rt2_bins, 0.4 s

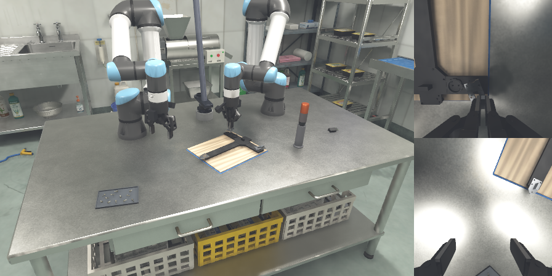R 379 -328 141, 0 0 -100, 77 64 0, 85. L 245 51 65, 0 1 -100, -95 -31 0, 7. Camera 1451 -522 700, -82 31 -48, 35 94 0

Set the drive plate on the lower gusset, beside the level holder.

0 128 128 128 128 128 128 0 129 128 126 127 128 128 254
